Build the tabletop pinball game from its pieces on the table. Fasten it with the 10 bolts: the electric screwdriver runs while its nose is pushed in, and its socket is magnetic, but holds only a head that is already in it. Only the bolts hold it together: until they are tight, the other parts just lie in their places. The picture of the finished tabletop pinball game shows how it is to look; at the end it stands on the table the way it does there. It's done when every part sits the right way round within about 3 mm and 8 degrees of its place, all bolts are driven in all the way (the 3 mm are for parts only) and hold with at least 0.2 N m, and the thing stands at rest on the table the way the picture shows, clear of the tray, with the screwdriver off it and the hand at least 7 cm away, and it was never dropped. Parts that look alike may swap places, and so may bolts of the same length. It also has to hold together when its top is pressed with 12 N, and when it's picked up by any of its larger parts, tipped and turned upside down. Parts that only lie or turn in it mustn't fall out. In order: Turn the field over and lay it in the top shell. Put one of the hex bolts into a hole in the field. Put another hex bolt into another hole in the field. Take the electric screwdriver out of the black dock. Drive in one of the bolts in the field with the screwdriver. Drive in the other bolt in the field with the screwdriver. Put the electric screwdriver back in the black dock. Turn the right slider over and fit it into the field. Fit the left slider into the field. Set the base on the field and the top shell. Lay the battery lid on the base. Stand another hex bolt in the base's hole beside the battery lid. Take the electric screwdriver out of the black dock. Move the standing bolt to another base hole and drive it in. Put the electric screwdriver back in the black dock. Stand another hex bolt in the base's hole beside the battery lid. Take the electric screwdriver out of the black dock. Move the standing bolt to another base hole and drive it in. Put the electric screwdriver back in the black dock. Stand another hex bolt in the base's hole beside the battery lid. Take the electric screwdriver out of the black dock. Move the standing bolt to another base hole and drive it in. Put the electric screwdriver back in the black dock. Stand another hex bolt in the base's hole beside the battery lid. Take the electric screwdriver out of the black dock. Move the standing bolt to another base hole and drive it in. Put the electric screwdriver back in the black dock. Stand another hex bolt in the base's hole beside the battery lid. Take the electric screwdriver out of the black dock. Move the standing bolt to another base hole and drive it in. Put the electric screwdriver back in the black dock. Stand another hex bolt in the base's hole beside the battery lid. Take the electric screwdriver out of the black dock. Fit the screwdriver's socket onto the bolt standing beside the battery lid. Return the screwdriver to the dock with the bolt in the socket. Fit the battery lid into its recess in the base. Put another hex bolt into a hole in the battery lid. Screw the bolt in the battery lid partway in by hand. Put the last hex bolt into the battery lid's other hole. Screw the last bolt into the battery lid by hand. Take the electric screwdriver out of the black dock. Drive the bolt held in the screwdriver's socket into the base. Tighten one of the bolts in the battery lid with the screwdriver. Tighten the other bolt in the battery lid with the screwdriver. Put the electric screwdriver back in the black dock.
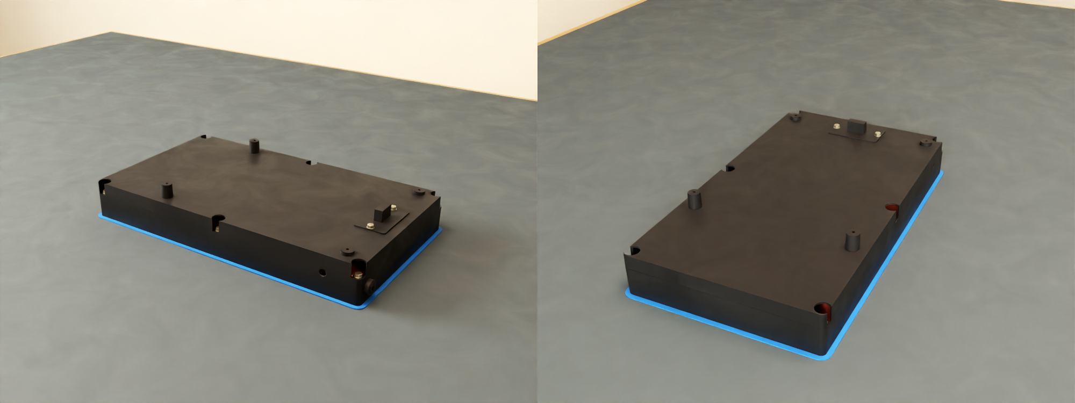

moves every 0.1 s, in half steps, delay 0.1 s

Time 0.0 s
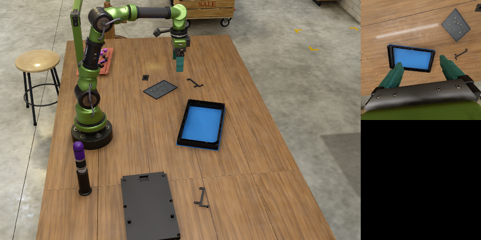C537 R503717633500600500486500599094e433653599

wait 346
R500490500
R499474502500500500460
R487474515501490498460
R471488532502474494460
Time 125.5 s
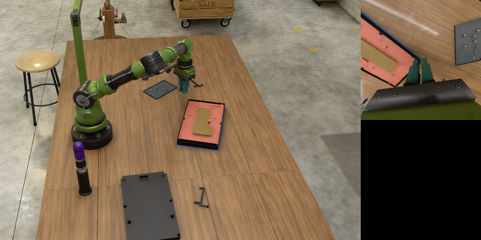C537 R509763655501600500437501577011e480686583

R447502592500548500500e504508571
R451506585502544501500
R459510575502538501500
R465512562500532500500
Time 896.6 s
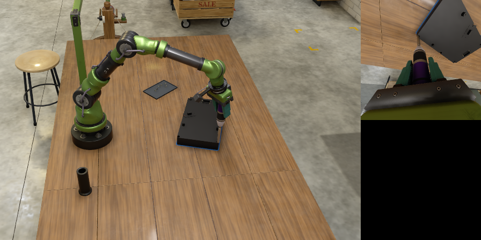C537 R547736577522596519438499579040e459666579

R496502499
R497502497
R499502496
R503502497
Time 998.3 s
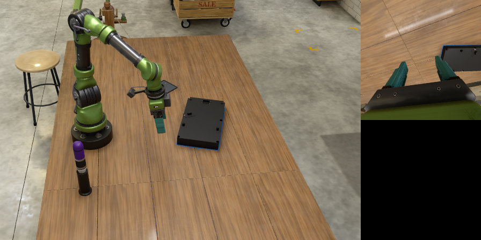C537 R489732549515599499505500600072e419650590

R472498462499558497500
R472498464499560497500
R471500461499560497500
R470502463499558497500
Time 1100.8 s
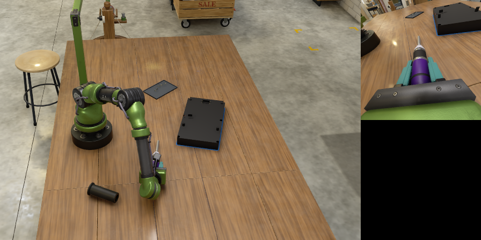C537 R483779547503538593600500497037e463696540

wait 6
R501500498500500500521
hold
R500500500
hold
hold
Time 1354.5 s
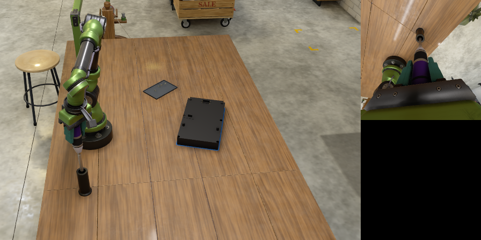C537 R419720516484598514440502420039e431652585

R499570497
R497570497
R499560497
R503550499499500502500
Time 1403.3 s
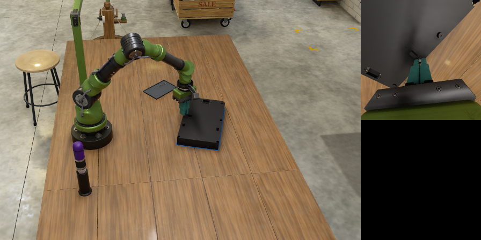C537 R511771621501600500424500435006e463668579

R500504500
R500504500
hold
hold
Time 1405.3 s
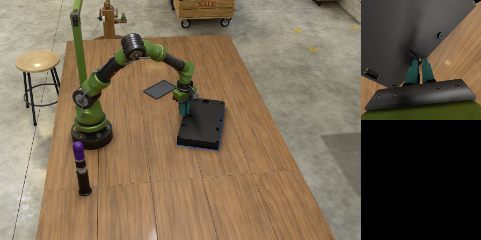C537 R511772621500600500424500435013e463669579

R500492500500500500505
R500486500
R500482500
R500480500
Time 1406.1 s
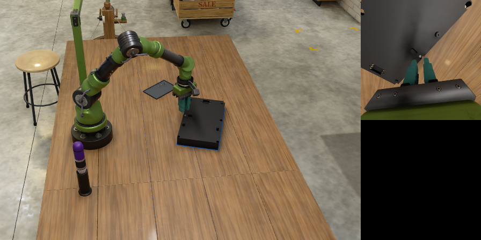C537 R511766621500600500424500435018e460666579

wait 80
R500500500500500500540
R499492496500504500540
R495478490502510501540
R490466480502522501540
R485456468502532501540
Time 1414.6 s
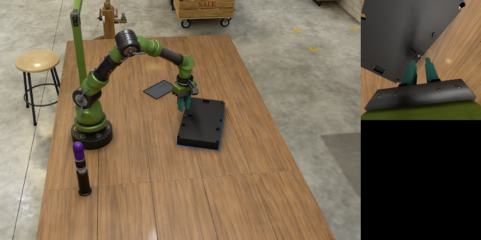C537 R510763619500600501420501440032e458665579

R479444453501542503533
R476432444501552503500
R475432439504556501500
R479436441504556501500
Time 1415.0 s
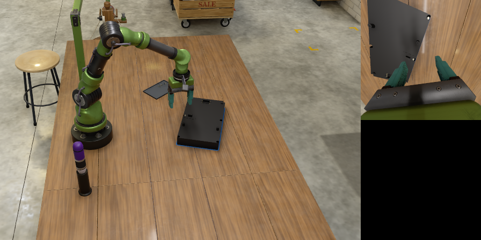C537 R506750609500600502404501471072e445657579

R483444442502556501500
R484456444502556501500
R486466447504558501500
R489472448504558501500
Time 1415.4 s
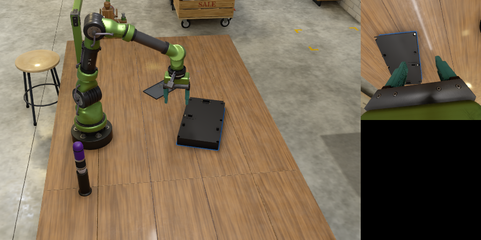C537 R502738596502600505401501514072e430652584

R489476448502556501500
R489480448503556499500
R489486448503556499500
R491490449503556499500
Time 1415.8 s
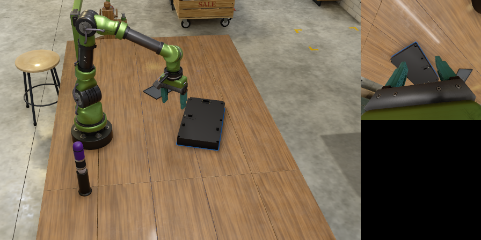C537 R500733585505600506416501555072e424651588

R489494450503556499500
R486496451501556498500
R486500451501556498500
R486500451501558496500
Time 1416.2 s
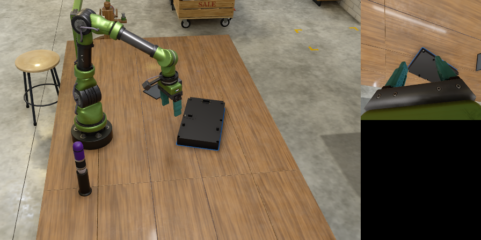C537 R497732574508600505447500585072e421651590

R486500451501556496500
R486500451501556498500
R487500450499556497500
R485500449499556497500
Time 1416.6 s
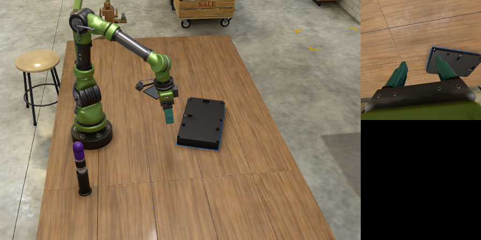C537 R494732563512599501488500599072e419650591

R484500451499556497500
R482500452499558497500
R477500453499558496500
R475502454499556496500
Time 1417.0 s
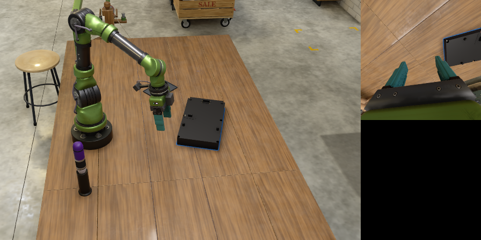C537 R491732552514599495532501595072e419650591

R474500458499556497500e491500495
R469498459498556499500
R466500457496558499500
R464500455497558497500
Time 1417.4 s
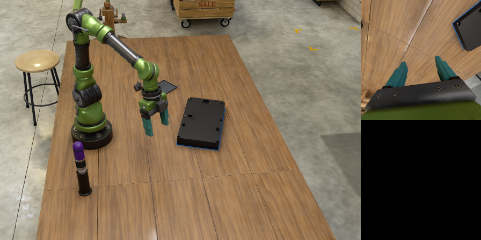C537 R484732542512599488568500573072e417650591

R465500459497558497500
R465500459498558499500
R465500459498556499500
R464500461496556499500
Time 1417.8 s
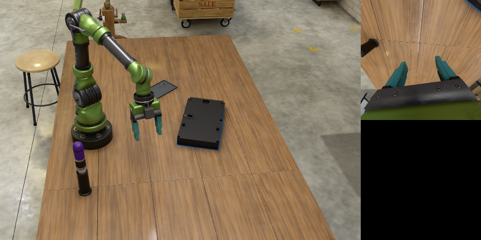C537 R477732533507598482593500537072e416650591

R464498463496558501500
R464498463497558501500
R463496465496556501500
R460496468496556501500
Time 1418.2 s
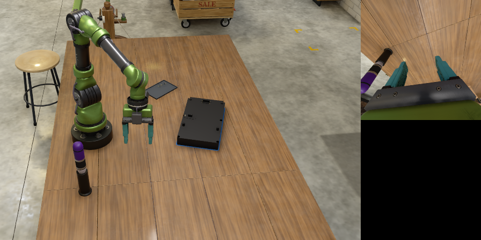C537 R469732524498598478600500494072e417650589

R457494469497558501500
R456492473497558501500
R454492474496556501500
R453492476497556501500
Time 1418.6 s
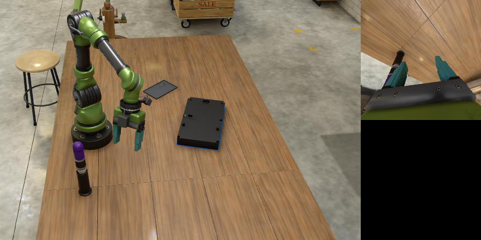C537 R459730518488597479588500452072e418650587

R452492480497556503500
R450490486497556503500
R447488493499556504500
R447486502499554504500
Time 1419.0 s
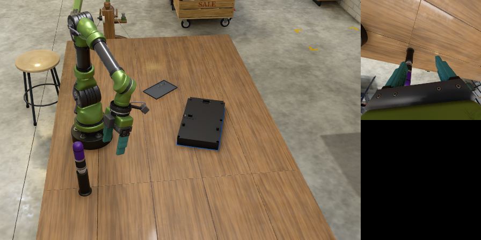C537 R448728514479596484559500419072e419651585

R450486505499550502500
R456486505499546502500
R463490505499538504500
R467496504499530502500
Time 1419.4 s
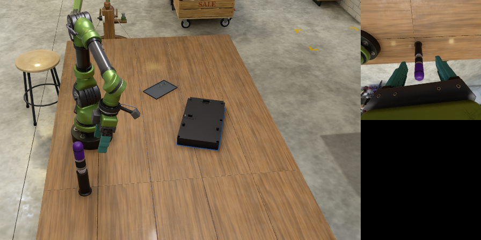C537 R438725515473596493526500403072e418651585

R474504502499518502500
R481512500499508502500
R488512498
hold
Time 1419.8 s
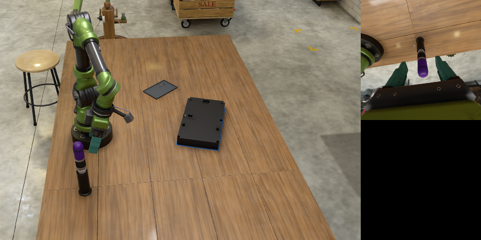C537 R432726515471596496514500401072e417650585

R500500500
hold
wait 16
R492510499500500500484
R476532496
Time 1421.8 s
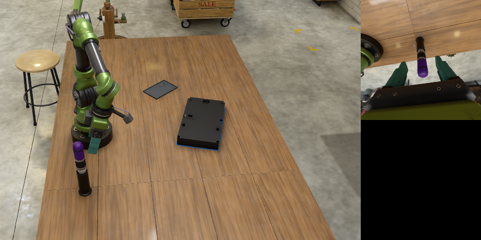C537 R432727515471596496514500401072e417650585

R462550494
R453558495
R455554496
R465540497
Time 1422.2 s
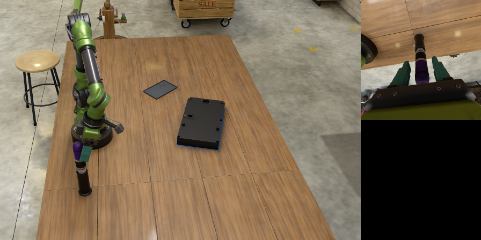C537 R423738514471596496514500401056e417651584

R478528497
R486518498
R492510499
hold
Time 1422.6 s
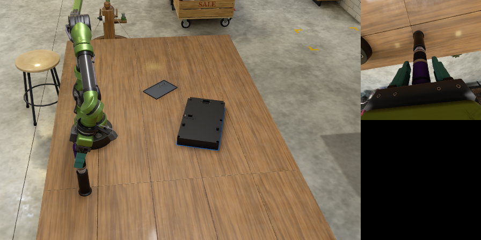C537 R419744513471596496514500401056e418651582

hold
R500500500
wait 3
R500500500500500500460
R500500500500500500460
R500500500500500500460
hold
R500500500500500500460
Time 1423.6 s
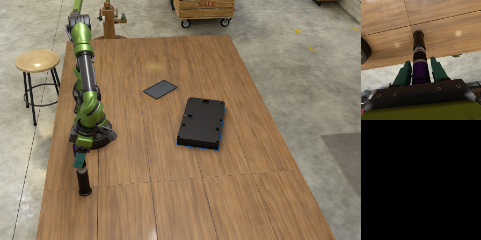C537 R419744513471596496514500401042e418651582

R500500500500500500490
R500500500500500500490
R500500500500500500490
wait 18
R500494500
R502480501
R502458501
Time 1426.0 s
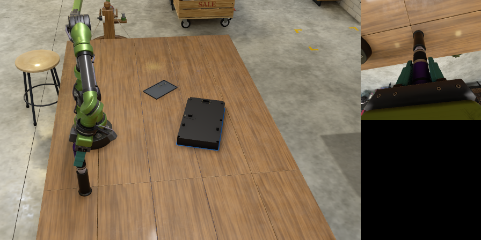C537 R419743513471596496514500401040e418651582

R501438498
R501422498
R500408500e476498522
R511404499500498500500
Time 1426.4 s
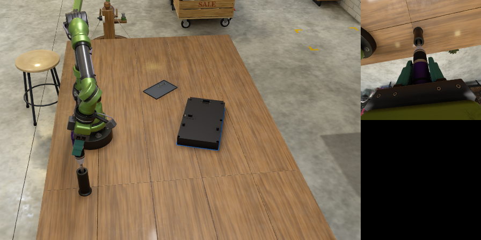C537 R419729513471596496514500401040e415650586

R534412500500496500500
R557438500500488500500
R583474491500474500500
R598498490500462500500
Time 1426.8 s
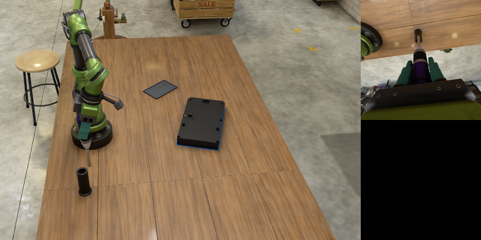C537 R428713513472596494521500402040e413650588

R604508498500454500500
R603512514500452500500
R598514530500450500500
R590512546501450498500
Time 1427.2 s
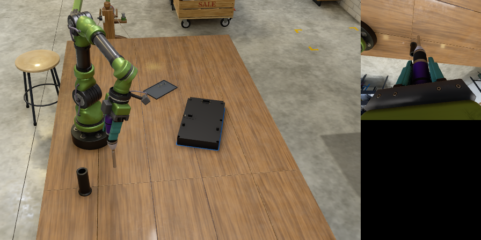C537 R450715515475595485553500415040e419651585

R585510557501450498500
R580508564500452500500
R577510567500452500500
R575510568500452500500
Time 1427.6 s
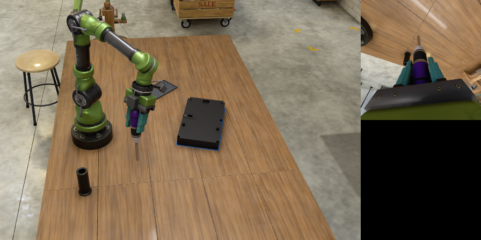C537 R469718527482595476581500441040e418650588

R574512570500450500500
R570512575501450498500
R561512583503452499500
R553512591502450501500
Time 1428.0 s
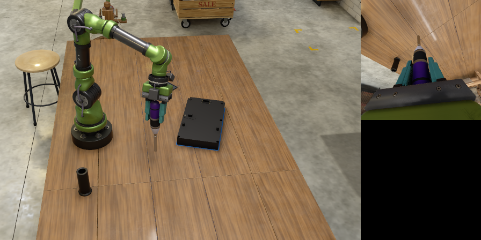C537 R484721544493596471597500475040e418650589

R545510595500450500500
R542510598500452500500
R542510598500452500500
R540508597500452500500
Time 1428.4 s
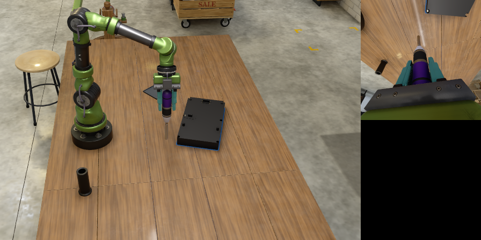C537 R494724565503595470599500513040e417650591

R537506598502452501500
R537504598502452501500
R536504598501454498500
R536506598501456498500
